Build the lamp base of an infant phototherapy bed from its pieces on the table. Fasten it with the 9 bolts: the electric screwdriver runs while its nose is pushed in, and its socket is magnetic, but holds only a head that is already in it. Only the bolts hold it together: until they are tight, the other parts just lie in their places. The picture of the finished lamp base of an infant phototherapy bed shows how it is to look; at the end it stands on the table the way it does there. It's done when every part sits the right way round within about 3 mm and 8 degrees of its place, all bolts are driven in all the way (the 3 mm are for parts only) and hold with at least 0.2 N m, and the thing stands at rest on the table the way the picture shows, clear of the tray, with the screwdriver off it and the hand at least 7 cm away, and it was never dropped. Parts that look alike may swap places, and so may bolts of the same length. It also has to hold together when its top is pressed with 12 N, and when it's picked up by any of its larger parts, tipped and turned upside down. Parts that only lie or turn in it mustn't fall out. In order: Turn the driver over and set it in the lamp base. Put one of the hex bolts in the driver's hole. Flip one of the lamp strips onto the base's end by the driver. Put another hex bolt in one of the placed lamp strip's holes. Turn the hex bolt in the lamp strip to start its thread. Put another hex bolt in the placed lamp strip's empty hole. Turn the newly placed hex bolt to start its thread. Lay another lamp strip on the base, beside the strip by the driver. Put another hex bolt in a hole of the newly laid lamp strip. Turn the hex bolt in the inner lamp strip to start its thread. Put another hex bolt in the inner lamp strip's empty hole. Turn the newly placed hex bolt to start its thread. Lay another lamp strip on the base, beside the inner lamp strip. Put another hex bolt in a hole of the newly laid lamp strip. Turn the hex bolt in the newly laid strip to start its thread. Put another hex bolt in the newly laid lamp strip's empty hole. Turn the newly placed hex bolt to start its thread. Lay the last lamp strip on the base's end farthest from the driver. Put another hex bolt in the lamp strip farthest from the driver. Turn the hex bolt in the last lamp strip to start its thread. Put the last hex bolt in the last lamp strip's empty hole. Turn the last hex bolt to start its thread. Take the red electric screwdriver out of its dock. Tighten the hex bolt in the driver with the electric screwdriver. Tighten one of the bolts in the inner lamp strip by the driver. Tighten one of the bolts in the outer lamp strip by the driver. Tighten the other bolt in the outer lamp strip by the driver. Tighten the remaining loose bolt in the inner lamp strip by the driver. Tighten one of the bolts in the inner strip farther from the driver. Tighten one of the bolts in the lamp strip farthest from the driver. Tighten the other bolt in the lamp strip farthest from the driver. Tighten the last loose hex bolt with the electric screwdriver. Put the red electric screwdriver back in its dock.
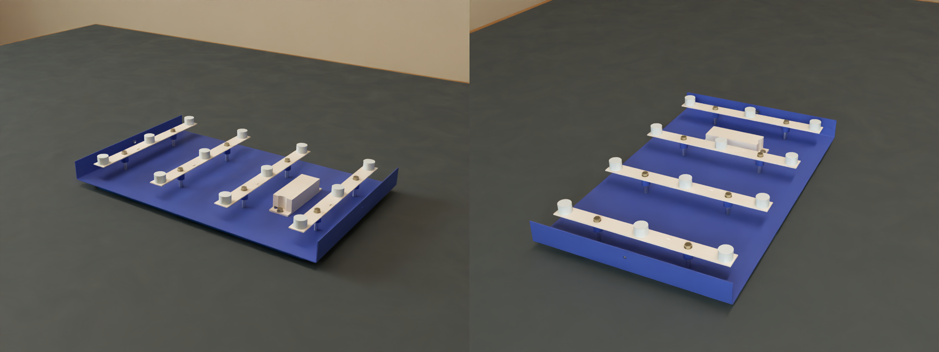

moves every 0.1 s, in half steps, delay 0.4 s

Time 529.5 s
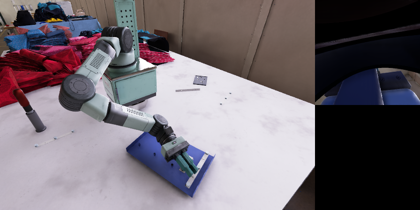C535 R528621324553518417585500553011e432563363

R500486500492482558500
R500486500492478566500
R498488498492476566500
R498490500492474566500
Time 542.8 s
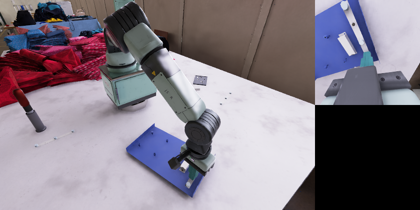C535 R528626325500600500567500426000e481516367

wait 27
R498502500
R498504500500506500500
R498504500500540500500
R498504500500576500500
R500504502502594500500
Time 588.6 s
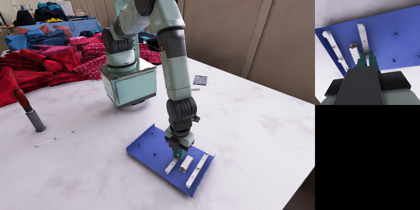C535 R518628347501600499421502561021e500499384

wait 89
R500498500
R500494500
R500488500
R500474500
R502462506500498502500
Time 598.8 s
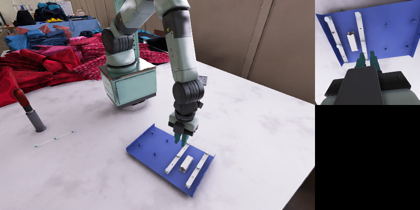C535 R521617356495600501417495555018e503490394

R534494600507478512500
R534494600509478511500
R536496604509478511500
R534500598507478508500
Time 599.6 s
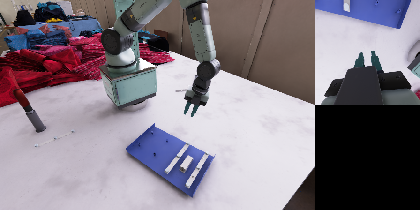C535 R535614398475597505407475525024e519486420

R540500603508480502500
R538500601508480501500
R538504599508480501500
R538506599508478499500
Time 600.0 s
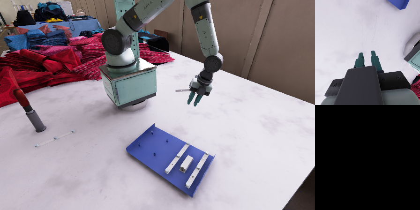C535 R544614421469595507405469507024e524487434

R538508597508478499500
R540508597506480496500
R544510599506482494500
R544510599506484494500
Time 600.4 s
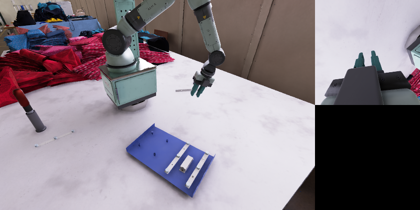C535 R550614439468594507405468493024e527489442

R542510597504486494500
R540512601502488492500
R540512597501494490500
R540512595499498490500
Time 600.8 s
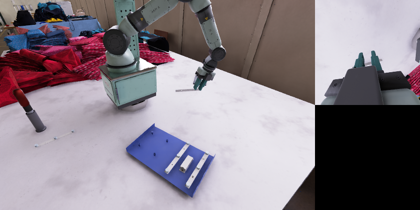C535 R559616459470595507407472479024e530493452

R538512595497500490500
R538514601497500488500
R540516599499500486500
R542516601499500486500
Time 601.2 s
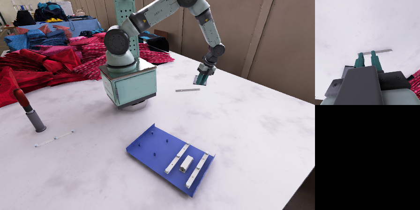C535 R567618479474596506407477472024e532498463

R542518601497500486500
R540518597495500484500
R542520597495500482500
R541522589497500482500
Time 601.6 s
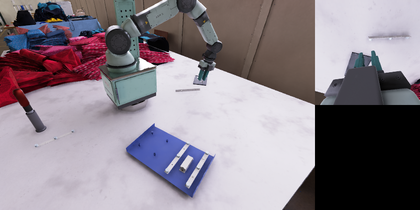C535 R576622502483598504405485472024e532507479

R533526576497500484500
R527528556499500488500
R516522531
R507516512500500496500
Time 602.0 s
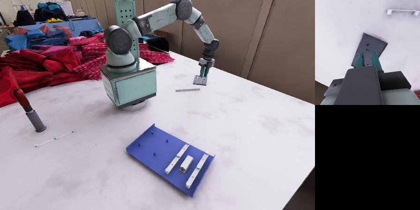C535 R583625520493600501404493472024e530514490

hold
hold
hold
hold
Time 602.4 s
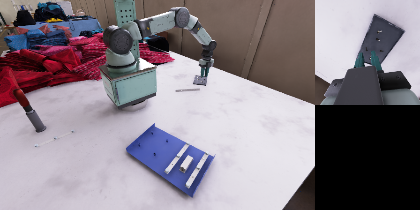C535 R588630530499600500404499473024e529525497

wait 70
R500500500500500500492
R500504500
R500506502
R500510502
R500510500500500500495
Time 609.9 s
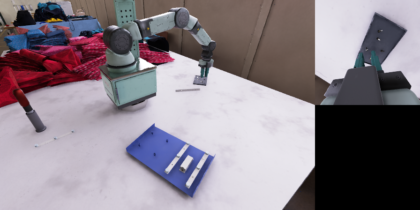C535 R588630530500600500404500472024e529525498

R500510498
R500510500
R500510500
R500510500
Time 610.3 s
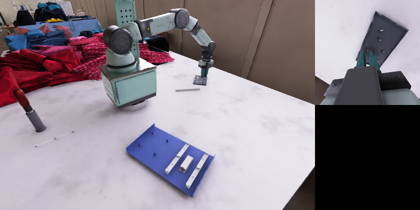C535 R588632530500600500404500472011e529526498

R500508498
hold
hold
hold
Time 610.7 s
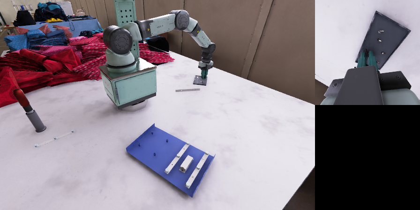C535 R588634530500600500404500472011e529528498

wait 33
R500500500500500500496
hold
R500500500500500500497
hold
hold
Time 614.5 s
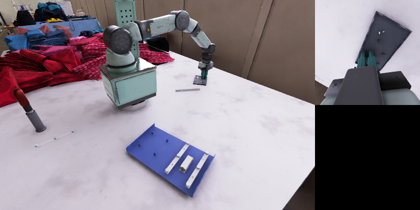C535 R588635530500600500404500472011e529529498

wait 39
R500498500
R500494500
R500486500
R498474498
R495462490500498502500
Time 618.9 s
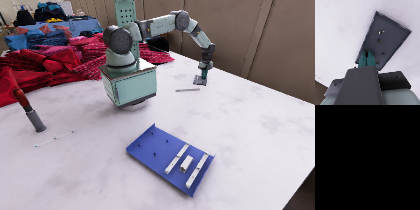C535 R588635530500600500404500472006e529529498

R490458475498494504500
R481464455498488508500
R470472434497482514500
R463480414495478516500
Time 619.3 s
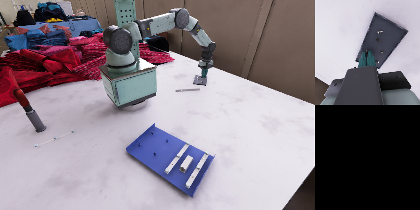C535 R587631530500600500404500472006e529526498

R458486403495476518500e511456445
R458486397495476520500
R456486399497476520500
R456484399497474520500
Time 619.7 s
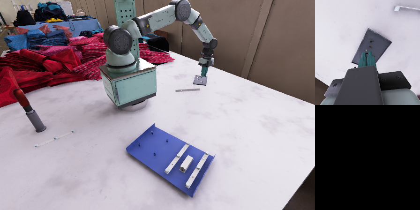C535 R583624519494600498407493463006e529516493

R458484401499474520500
R458486399499476520500
R458488395499476520500
R458490397501476520500
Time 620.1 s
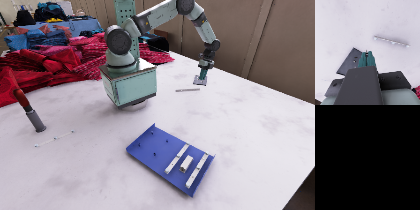C535 R574621498482598493417481448006e531507482

R458490397501476522500
R456490397501476522500
R458490401503478520500
R458490399503478520500
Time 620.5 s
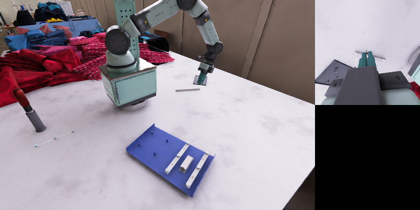C535 R566618477471595488430470435006e532501471

R458492399503478522500
R460494401505478522500
R460494397505478522500
R460496399505478522500
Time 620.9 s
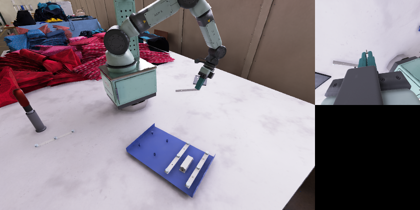C535 R557616456460590484447463424006e533499459

R458496399506480524500
R456498399506480524500
R458496399507480522500
R456496399509480523500
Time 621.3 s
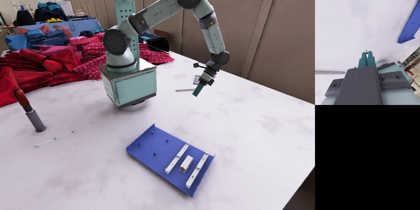C535 R549615436449584479466458416006e533498448

R458498401509482523500
R458498399508482525500
R460498397508482525500
R460500395510482525500
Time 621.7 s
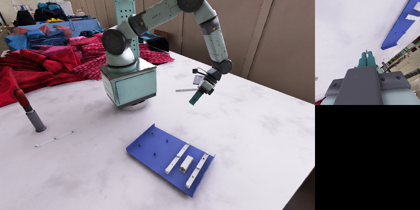C535 R540614415439575475486459410006e533501438

R458502397510484525500
R460504401511484523500
R462506403511484523500
R462506403512486525500
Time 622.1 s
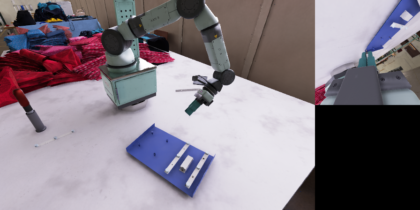C535 R532614394430566472504464407006e533505427

R462504405512486525500
R460504401512486525500
R462504399512488525500
R464508402512490525500
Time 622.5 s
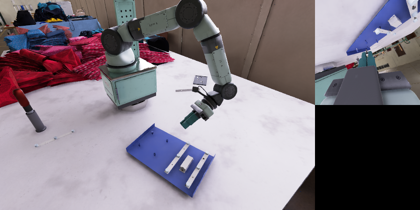C535 R524615373423556469520474405006e532512416

R464512406513490523500
R471518424511490519500
R476524442509492515500
R486526467505496508500
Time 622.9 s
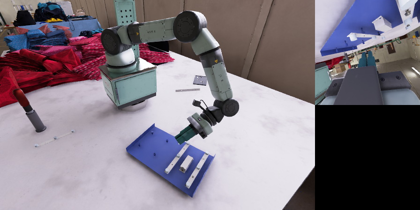C535 R515616350416543467532490406006e529526403

R493522486502498504500
R498516496
hold
hold
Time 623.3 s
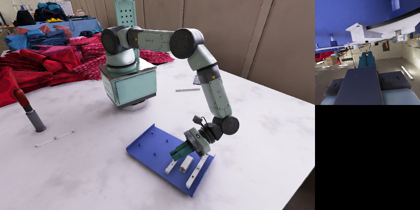C535 R510620338413536465537500407006e527535398

hold
hold
hold
hold
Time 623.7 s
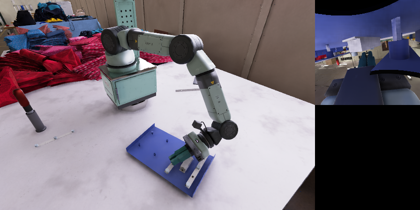C535 R510622337413535465538500407006e526539397

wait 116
R500502500
R500504500
hold
R498502500
hold
hold
hold
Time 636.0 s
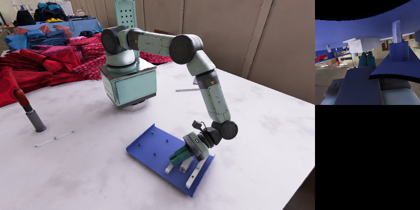C535 R510623337413535465538500407006e526539397

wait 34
R500504502
R500506502
R500506500
hold
hold
R500504500
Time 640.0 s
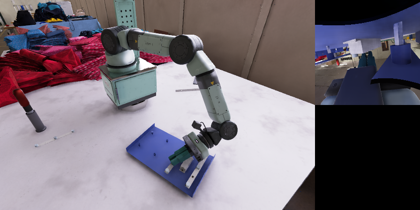C535 R510623337413535465538500407006e526540397

hold
hold
hold
hold
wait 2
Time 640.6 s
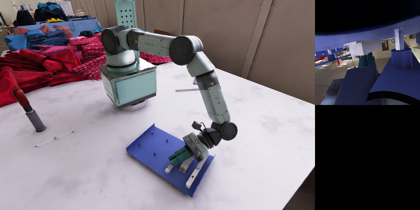C535 R510624337413535465538500407006e526540397

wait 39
R502502500
hold
R502504498
R500504498
R498504500
R496502500
R496502502
hold
R500502504
hold
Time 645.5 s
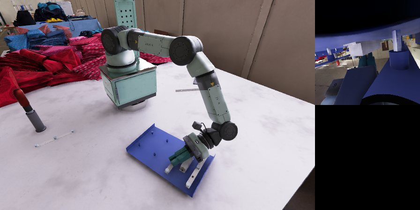C535 R510624337413535465538500407006e526540397

R502502502
R502504500
hold
R504504500
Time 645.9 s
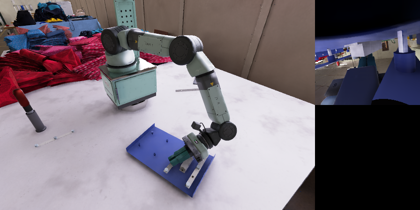C535 R509624338413535465538500407006e526540397

hold
R502504498
hold
hold
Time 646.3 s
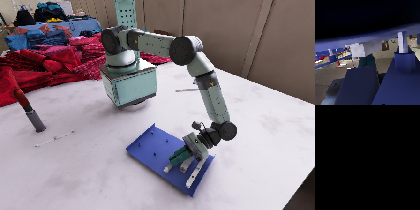C535 R509624338413535465538500407006e526541397

R500500500
hold
Re513502517
hold
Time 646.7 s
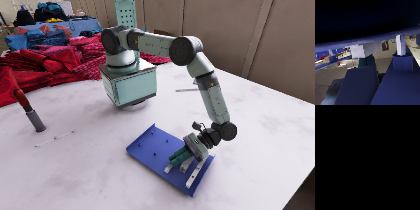C535 R510624338413535465538500407006e526541397

hold
hold
hold
hold
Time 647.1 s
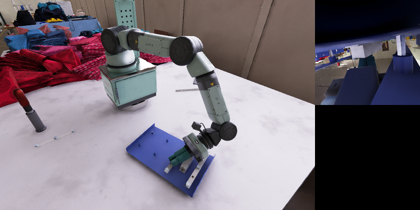C535 R510625338413535465538500407006e527541398

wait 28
R500502500
R500504498
R500504498
R500504498
R500504498
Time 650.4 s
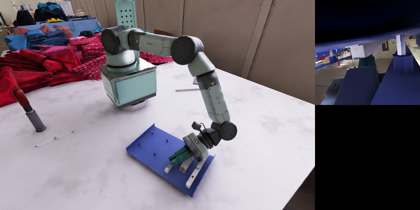C535 R510624338413535465538500407006e528541399

hold
R498504500
R496504502
R496504504
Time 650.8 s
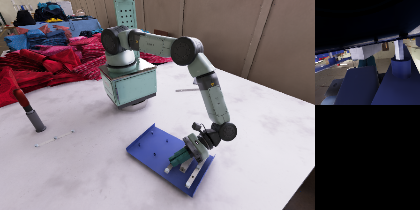C535 R510625337413535465538500407006e528542399

hold
R500504504
R500504504
R502504504
